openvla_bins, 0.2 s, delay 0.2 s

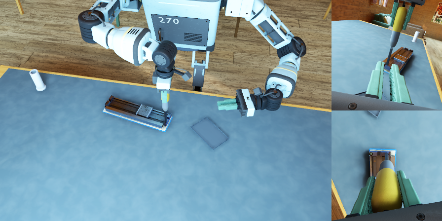R -2 -58 1117, 1 65 76, -12 76 -64, 34. L 223 -21 1142, -99 11 4, -6 -77 64, 12. Base. Camera 1013, -1 -65 -76

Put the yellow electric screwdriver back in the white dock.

126 118 117 128 128 128 1 128 128 128 128 128 128 27 128 128 128
